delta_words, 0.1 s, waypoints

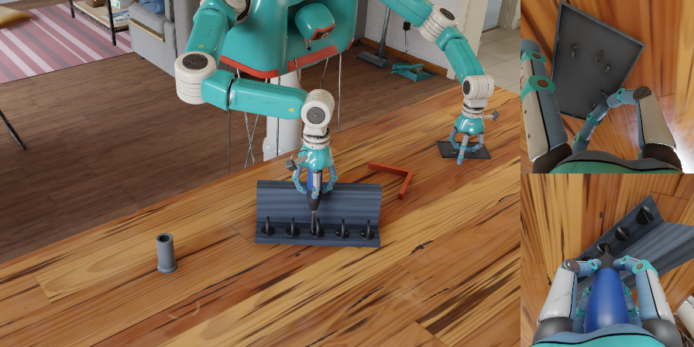R 128 791 1165, 1 100 0, -2 0 100, 28, tips 0 -20 123, 20 0 122, 0 21 123, -22 0 122. L 627 921 1567, 0 100 0, 91 0 -42, 4, tips 0 9 111, 96 0 109, 0 -9 111, -96 0 109. Base. Camera 1702, 0 54 84, 100 0 0

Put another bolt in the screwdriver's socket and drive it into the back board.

R down 6 tipaway 0 close 15t500532478i459503465m501458464r540502468 L left 1 near 1 cw 1 open 1t500499500i499500500m500500500r501500500 B500500500
